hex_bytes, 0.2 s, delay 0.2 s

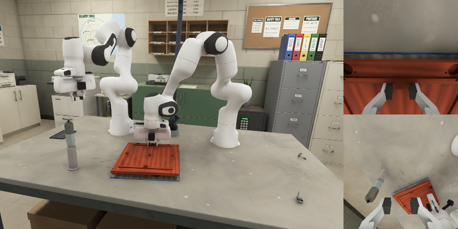R -465 185 979, 0 100 0, 53 0 85, 32. L -94 443 1027, 0 100 8, 100 0 -3, 27. Camera 494, 1 25 97, 100 -3 0

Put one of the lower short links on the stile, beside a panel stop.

80080080080080080098578D86073D800800800945
